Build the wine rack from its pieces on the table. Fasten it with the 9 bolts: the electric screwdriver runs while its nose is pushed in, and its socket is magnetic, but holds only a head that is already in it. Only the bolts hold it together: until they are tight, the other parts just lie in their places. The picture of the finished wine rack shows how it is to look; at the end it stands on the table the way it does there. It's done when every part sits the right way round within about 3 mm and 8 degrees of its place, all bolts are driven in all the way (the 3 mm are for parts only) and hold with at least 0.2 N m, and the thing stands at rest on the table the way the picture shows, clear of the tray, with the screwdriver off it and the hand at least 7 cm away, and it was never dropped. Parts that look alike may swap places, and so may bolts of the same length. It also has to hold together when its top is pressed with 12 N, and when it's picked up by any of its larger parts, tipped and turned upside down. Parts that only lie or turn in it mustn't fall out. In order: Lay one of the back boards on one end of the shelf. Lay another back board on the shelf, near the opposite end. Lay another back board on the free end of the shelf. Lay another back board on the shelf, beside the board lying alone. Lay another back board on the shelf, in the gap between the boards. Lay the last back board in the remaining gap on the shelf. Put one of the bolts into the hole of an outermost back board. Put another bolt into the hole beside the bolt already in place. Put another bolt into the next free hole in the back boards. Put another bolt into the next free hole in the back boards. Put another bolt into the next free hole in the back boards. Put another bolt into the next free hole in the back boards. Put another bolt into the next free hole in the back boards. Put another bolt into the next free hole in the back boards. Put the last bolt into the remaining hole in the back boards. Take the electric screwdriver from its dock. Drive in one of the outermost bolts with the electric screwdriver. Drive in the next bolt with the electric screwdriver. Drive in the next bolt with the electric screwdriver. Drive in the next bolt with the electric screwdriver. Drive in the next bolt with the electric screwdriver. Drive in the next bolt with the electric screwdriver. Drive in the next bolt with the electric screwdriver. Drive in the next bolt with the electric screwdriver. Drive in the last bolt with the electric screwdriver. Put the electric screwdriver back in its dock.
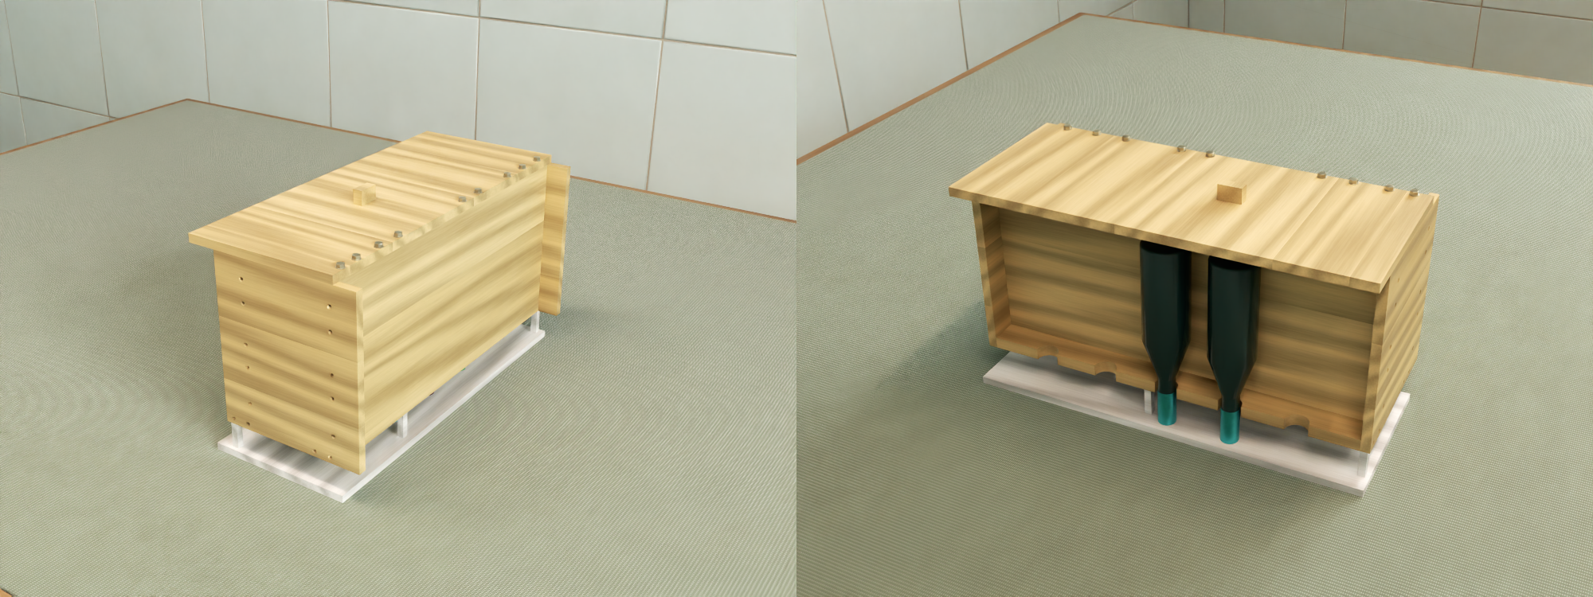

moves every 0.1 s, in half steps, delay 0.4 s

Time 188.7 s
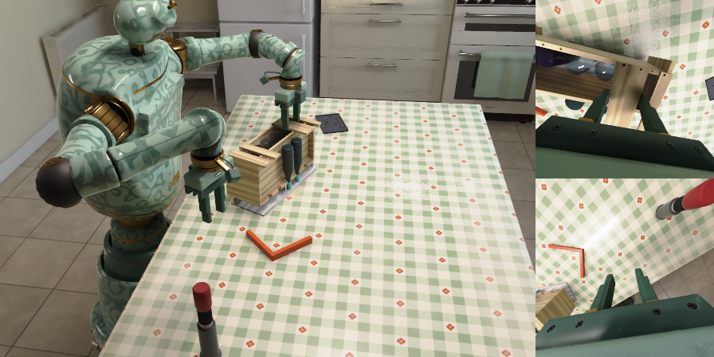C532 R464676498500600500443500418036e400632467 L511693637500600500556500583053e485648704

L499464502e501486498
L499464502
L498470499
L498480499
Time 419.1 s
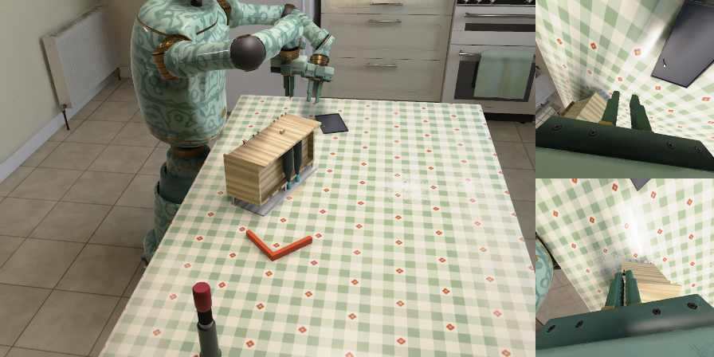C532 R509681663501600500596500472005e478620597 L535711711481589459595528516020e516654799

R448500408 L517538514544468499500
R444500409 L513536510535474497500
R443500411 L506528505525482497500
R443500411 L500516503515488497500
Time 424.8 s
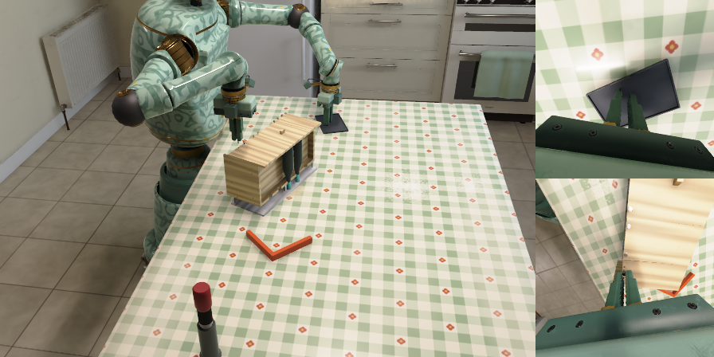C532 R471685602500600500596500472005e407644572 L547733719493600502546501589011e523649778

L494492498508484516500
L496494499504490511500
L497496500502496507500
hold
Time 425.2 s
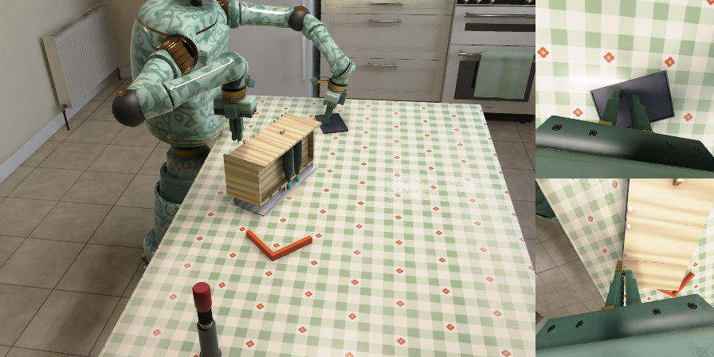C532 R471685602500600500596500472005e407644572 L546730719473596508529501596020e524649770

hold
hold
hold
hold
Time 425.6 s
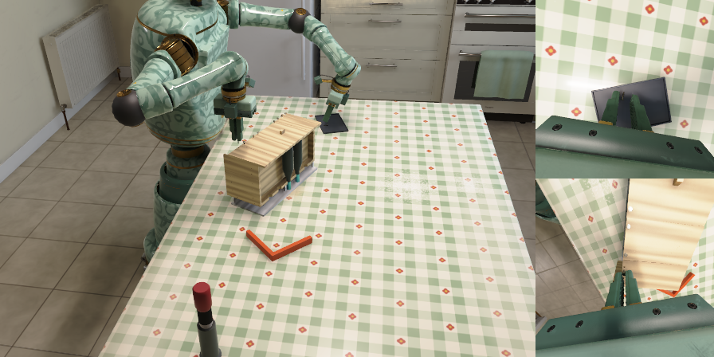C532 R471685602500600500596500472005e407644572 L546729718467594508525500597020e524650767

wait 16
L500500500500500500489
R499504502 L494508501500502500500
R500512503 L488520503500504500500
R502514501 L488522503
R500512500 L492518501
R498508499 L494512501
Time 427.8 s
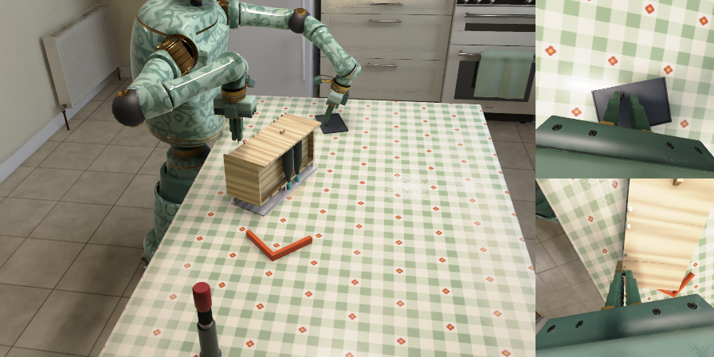C532 R471685602500600500596500472005e407644572 L546730718467594508525500597008e523650767

R497504500 L497510500
R497504500 L498506499
R500506500
hold
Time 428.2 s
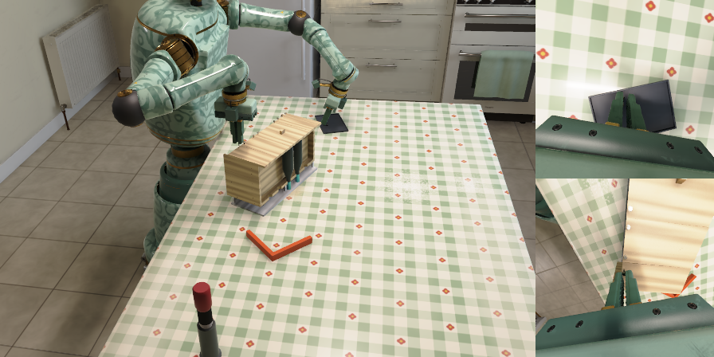C532 R471688602500600500596500472005e406644572 L543734719467594509527500596008e523653768

hold
L500500500500502500492
hold
hold
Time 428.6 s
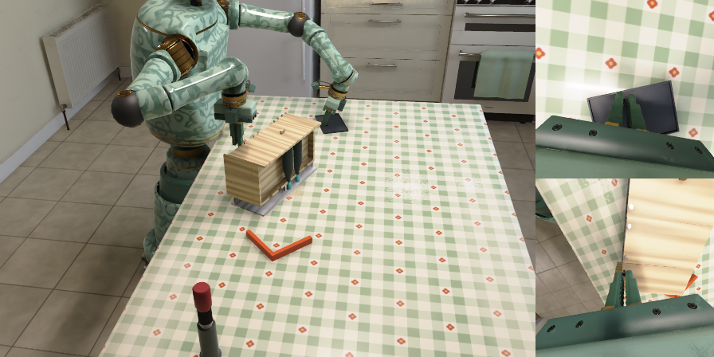C532 R471689602500600500596500472005e406644572 L543735719467594509527500596008e523653767

hold
hold
hold
hold
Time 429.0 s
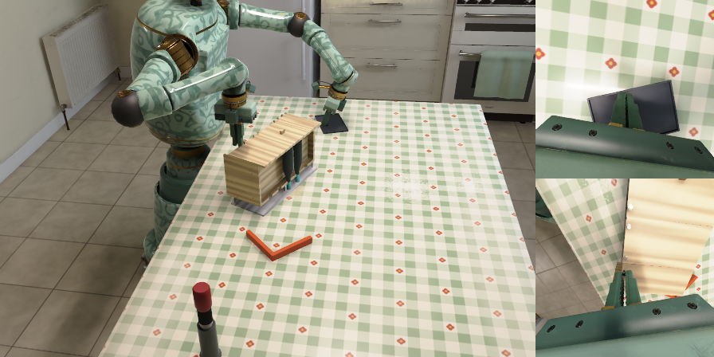C532 R471689602500600500596500472005e406644572 L543735719467594510528500596002e523653767

hold
hold
R499500502 L499486502498500499500
R499502502 L500468500496502499500
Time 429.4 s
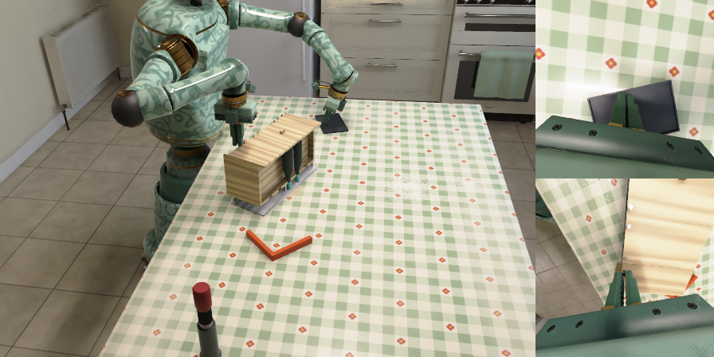C532 R471689602500600500596500472005e406644572 L543735719467594509528500596002e523653767

R499502502 L500458497484512500500
R499502502 L497460495469526501500
R499502502 L490458490454538497500
R499502502500500500515 L483454486444544493500e486500581
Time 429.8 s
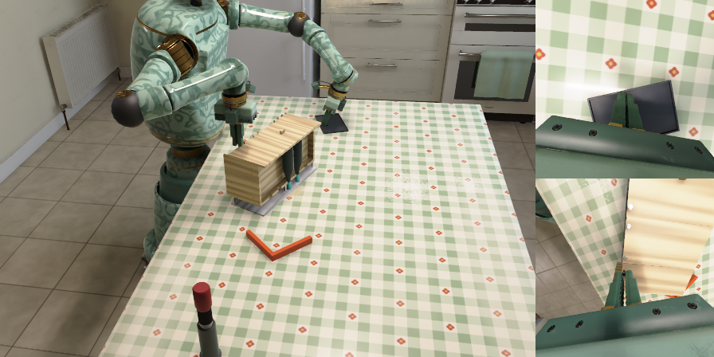C532 R471689602500600500596500472005e406644572 L543733719468594509528501596002e523651769

R498502499500500500505 L477450481438548488500
L472448478437552483500
L471448479436552477500
L469448481436548474500
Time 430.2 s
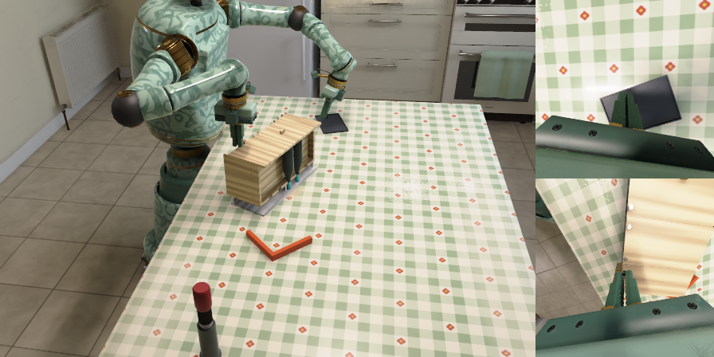C532 R471690602500600500596500472011e406644572 L542724717469595491548524584002e522650783

R499498502 L469448481435546469500
R499496502 L468446479436546464500
R500494500 L469446481439540461500
R500492500 L471448482440534460500
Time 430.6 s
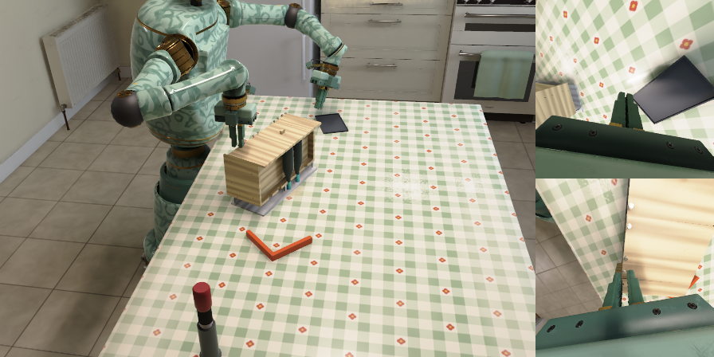C532 R471691602500600500596500472010e406644572 L536713712472587458579545542002e515655800

R499486502 L475454483446530462500
R500482503500500500505 L478462483453526465500
R508482512 L480468477466518475500
R518482525 L479470465478510485500
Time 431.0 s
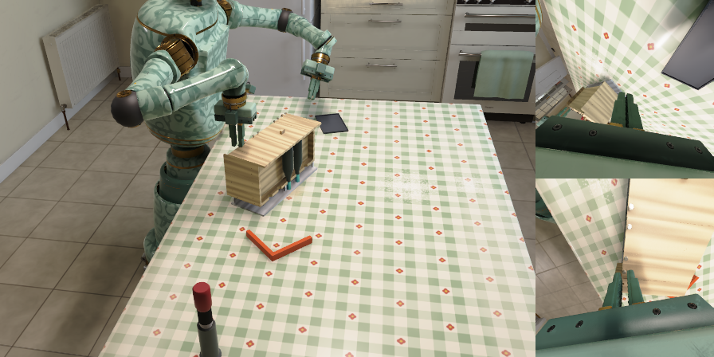C532 R471690602500600500596500472010e406644572 L530701708475568430595530495002e507664811

R534484547 L483476461491506493500
R549490570 L489484463497502498500e519498479
R555494582e608440502 L493492474
R557496586
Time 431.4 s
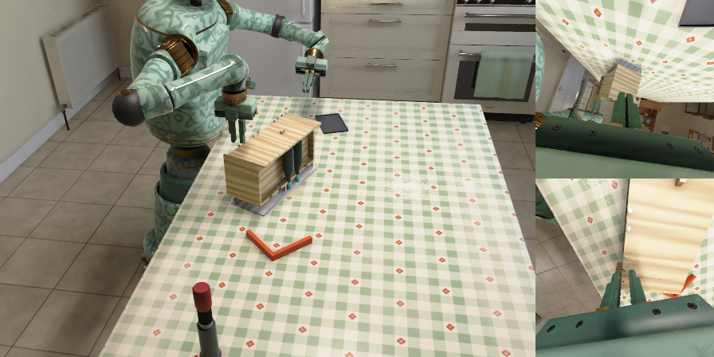C532 R472686604500600500596500472015e410642571 L525693704476550417596503474002e503670812

R554494589e614448524 L497498500
R554496589 Le503506502
R555496588e607466542
R553496588 Le504504501
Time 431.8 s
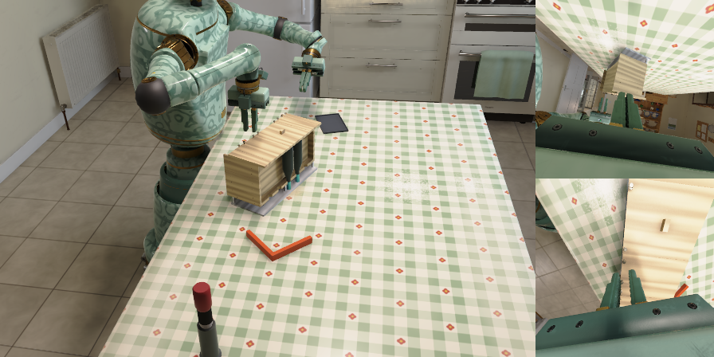C532 R483684619499600499596500472015e433630572 L523690697475548416596500472002e505668809

R547492591e595476558
R544496592
R547492591
R544494592
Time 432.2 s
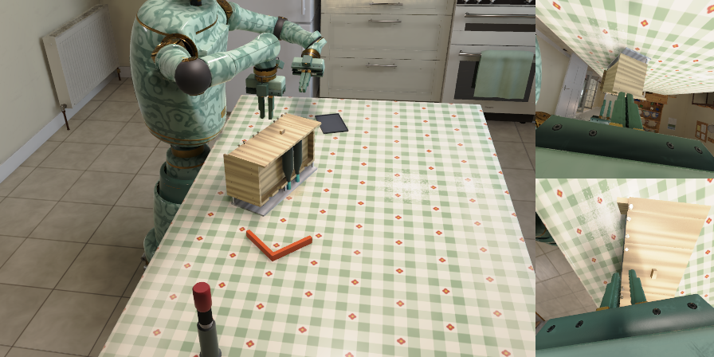C532 R496683638499600499596501472015e457622580 L523689697476547415596500472002e505669809

R542496592
R540496594
R539494595
R538494597
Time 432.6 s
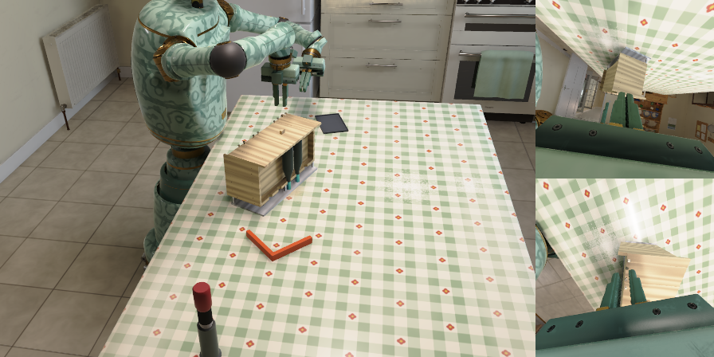C532 R506682657499600499596501472015e476619595 L523690697475548416596500472002e506670809

R534494591
R531494583
R524498566
R517504547
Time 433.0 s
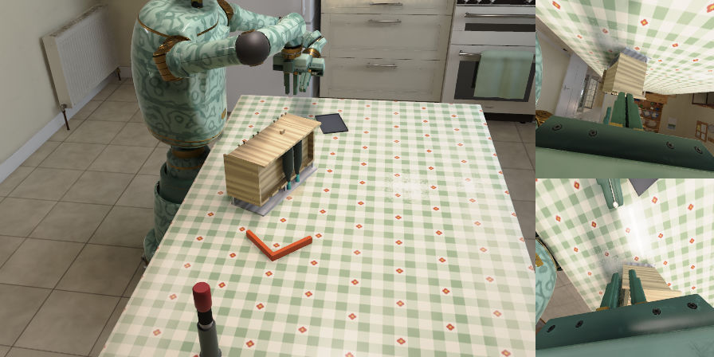C532 R514681678499600499596501472015e489618614 L523690697475548416596500472002e506670809

R510504526
hold
hold
hold
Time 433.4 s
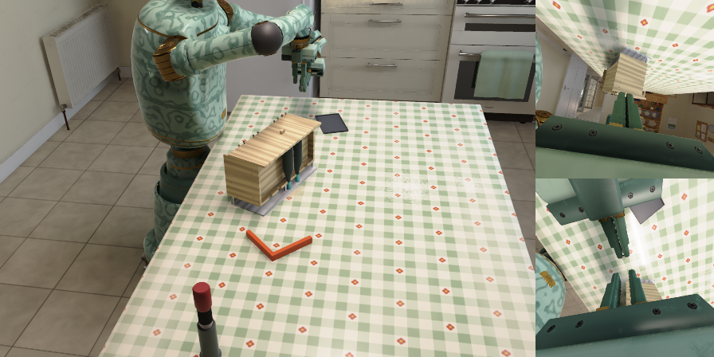C532 R521681694499600499596501472015e495619628 L523690697475548416596500472002e506670809

hold
hold
hold
hold
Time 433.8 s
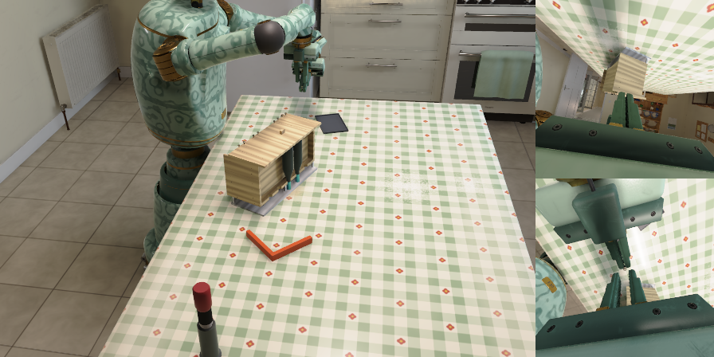C532 R522681696500600500596500472015e496619629 L523690697475548416596500472002e506670809

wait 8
R500500500500500500496
R498508499
R498520499
R500520497
R500514500
R500510500
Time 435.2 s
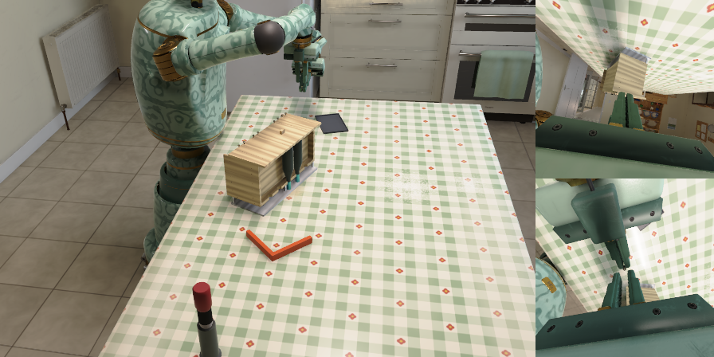C532 R522682696500600500596500472011e496620628 L523690697475548416596500472002e506670809

R500508500
R498506499
hold
hold
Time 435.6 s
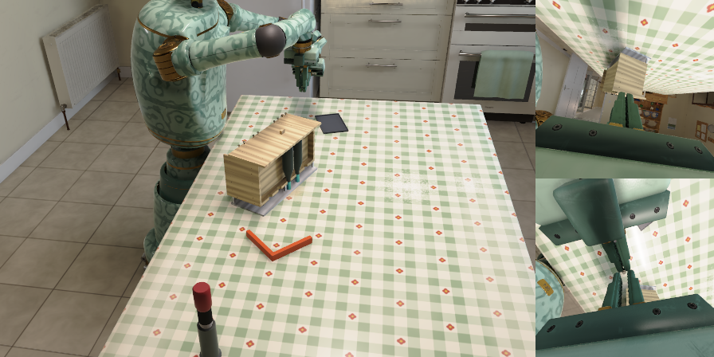C532 R522686696500600500596500472011e496622628 L523690697475548416596500472002e506670809

R500498500500500500495
hold
hold
hold
hold
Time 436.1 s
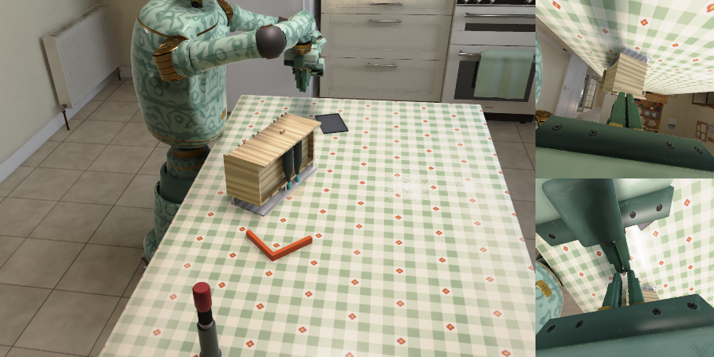C532 R522686695500600500596500472011e496622628 L523690697475548416596500472002e506670809

R499498502500500500497
hold
hold
hold
hold
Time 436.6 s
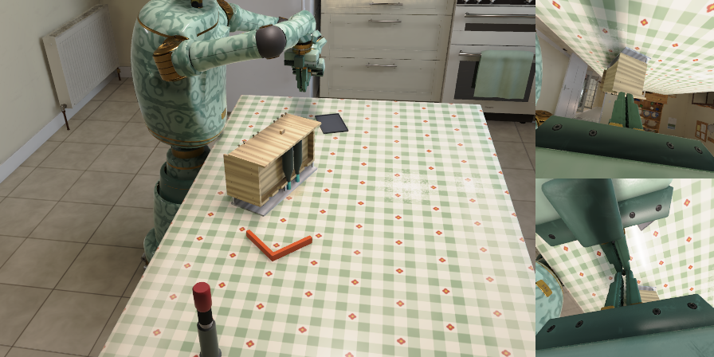C532 R522686695499600500596500472006e496622628 L523690697476548416596500472002e506670809

L498500499500500500518
hold
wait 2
R498500499
hold
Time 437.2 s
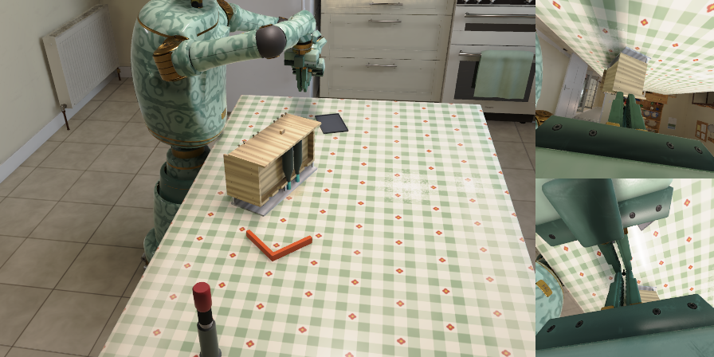C532 R522686696499600500596501472006e496622629 L523690697475547415596500472020e506670809

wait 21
R498496499 L500500503
R497484488 L503504518
R492472471 L508508535
R485476442 L509510540
R478488416 L507508533
R476496402 L503506518
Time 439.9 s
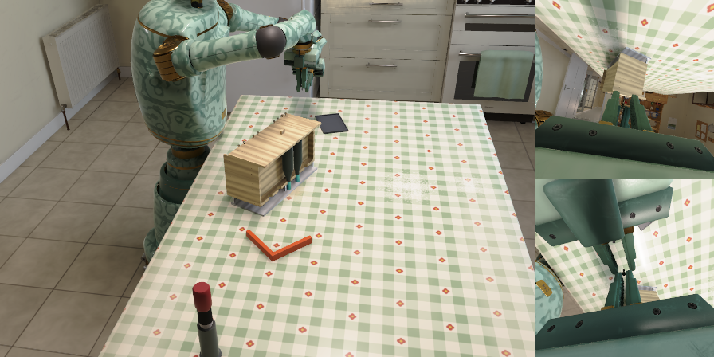C532 R522686695499600500596501472006e496621627 L523690698475547416596500472020e505670810

R473498399
R469500401
R465500403 L500498500
R461500405
